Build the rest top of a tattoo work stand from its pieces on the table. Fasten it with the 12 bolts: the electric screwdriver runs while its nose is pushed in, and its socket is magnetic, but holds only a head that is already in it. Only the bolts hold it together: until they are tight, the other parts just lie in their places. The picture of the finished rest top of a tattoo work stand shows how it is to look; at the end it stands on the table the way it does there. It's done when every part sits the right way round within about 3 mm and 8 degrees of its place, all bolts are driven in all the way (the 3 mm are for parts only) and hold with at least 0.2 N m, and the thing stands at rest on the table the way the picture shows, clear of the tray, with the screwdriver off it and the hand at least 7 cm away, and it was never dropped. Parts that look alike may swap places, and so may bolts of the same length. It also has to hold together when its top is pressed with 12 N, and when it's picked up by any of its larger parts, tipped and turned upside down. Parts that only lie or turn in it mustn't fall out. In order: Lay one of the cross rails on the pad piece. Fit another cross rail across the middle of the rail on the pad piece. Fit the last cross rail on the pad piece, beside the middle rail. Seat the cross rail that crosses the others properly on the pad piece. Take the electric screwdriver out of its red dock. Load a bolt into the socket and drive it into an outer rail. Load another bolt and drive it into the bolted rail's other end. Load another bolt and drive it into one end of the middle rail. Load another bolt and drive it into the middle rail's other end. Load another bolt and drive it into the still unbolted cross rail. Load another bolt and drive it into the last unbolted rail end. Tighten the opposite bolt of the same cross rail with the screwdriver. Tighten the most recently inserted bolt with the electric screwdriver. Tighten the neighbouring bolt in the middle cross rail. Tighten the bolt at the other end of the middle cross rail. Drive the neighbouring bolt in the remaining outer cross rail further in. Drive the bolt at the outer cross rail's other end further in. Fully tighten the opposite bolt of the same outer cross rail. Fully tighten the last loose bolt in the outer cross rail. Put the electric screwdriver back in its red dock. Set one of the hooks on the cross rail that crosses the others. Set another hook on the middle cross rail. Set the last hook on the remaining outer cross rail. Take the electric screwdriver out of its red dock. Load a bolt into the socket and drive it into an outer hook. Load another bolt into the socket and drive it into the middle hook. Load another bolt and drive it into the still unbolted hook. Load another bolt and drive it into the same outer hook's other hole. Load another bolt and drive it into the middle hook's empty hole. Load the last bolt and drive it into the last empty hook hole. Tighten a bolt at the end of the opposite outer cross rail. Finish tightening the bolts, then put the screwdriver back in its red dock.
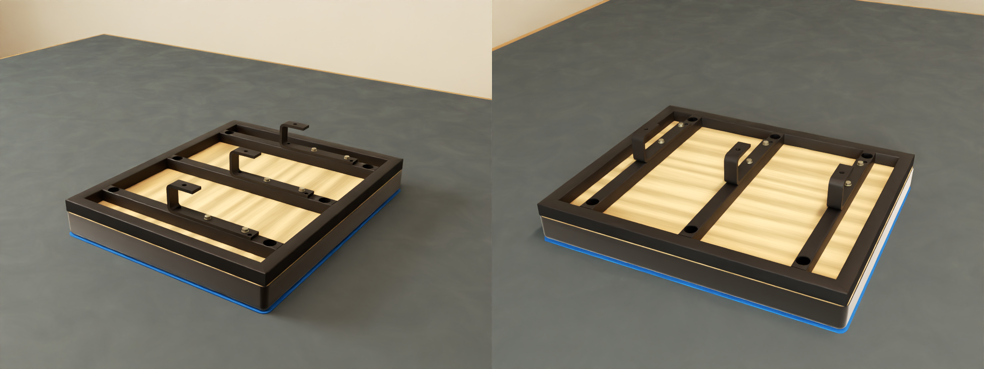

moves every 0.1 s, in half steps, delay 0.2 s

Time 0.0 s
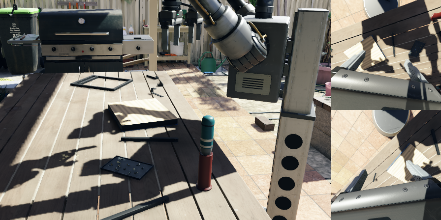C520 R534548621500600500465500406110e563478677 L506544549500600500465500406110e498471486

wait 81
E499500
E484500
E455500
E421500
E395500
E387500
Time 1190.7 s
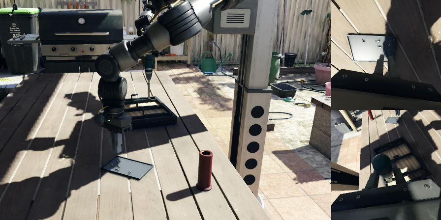C520 R481583631512564424401500485036e481511740 L461621488500600500419500559012e511517481

hold
hold
hold
R500500500
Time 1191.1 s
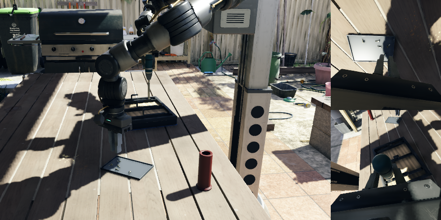C520 R481583631512564424401500485036e481511740 L461621488500600500419500559012e511517481

R500502500
R502502500
hold
hold
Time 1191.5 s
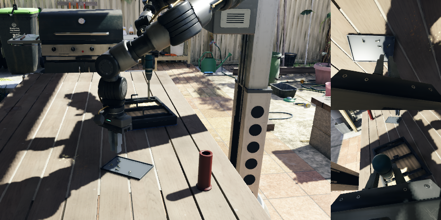C520 R481583631512564424401500484036e481511740 L461621488500600500419500559012e511517481

hold
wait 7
R500502500500502498500
R500506500
R500510500
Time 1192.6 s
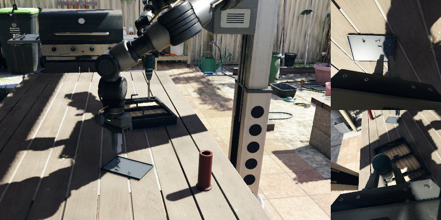C520 R481583631512564424401500485036e481511740 L461621488500600500419500559012e511517481

R502512500500502500500
hold
hold
R500506500
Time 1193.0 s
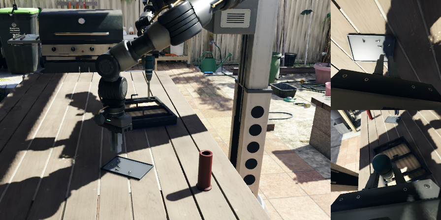C520 R481584631510564424401500486036e481512740 L461621488500600500419500559012e511517481

R500506500500502498500
R500498500500502500500
hold
R500500500500498500500
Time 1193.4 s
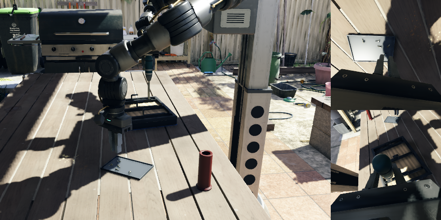C520 R481584631510564424401500487036e482512740 L461621487500600500419500559012e511517481

hold
hold
hold
R500494500
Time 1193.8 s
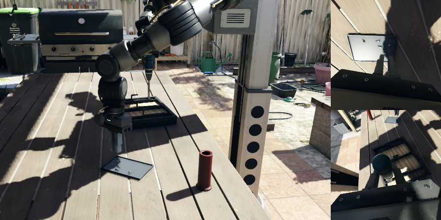C520 R481583631511564424401500486036e481512740 L461621488500600500419500559012e511517481

R500480500
R500478500
R500482498
R502492498
hold
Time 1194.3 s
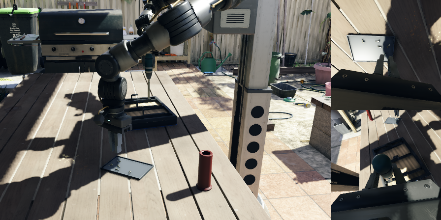C520 R481581631511564424401500486036e481510741 L461621488500600500419500559012e511517481

hold
hold
hold
hold
hold
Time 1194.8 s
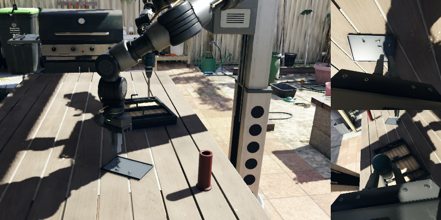C520 R481580631511564424401500486036e481510740 L461621488500600500419500559012e511517481

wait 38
R500494502
R500488502
R500476502
R500462500
R500444500
R500434500
